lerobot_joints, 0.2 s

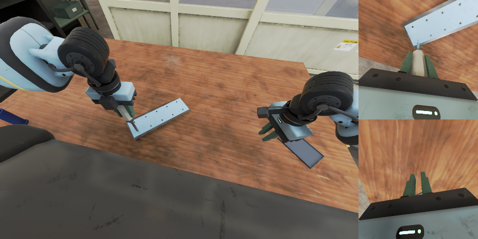R joints 106 55 -80 122 -97 94 -47, 433 -244 872, 0 0 -100, 93 37 -1, 15. L joints 120 61 -86 133 -87 93 81, 382 248 924, 0 0 -100, 17 -99 0, 30. Torso joints 379. Base. Camera 191 15 1266, 51 12 -85, 22 -97 0
{"right_j1.pos": 105.7, "right_j2.pos": 55.5, "right_j3.pos": -79.6, "right_j4.pos": 121.5, "right_j5.pos": -96.6, "right_j6.pos": 93.5, "right_j7.pos": -46.5, "right_grip.pos": 14, "left_j1.pos": 119.9, "left_j2.pos": 61.3, "left_j3.pos": -86.3, "left_j4.pos": 132.6, "left_j5.pos": -86.6, "left_j6.pos": 92.9, "left_j7.pos": 81.4, "left_grip.pos": 27, "t1.pos": 378.7, "forward.pos": 0.0, "left.pos": 0.0, "turn_left.pos": 0.0}

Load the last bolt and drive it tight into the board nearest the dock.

{"right_j1.pos": 105.7, "right_j2.pos": 55.5, "right_j3.pos": -79.6, "right_j4.pos": 121.5, "right_j5.pos": -96.6, "right_j6.pos": 93.5, "right_j7.pos": -46.5, "right_grip.pos": 14, "left_j1.pos": 119.1, "left_j2.pos": 61.1, "left_j3.pos": -86.6, "left_j4.pos": 132.1, "left_j5.pos": -87.7, "left_j6.pos": 92.5, "left_j7.pos": 81.0, "left_grip.pos": 13, "t1.pos": 378.7, "forward.pos": 0.1, "left.pos": 0.1, "turn_left.pos": 0.0}
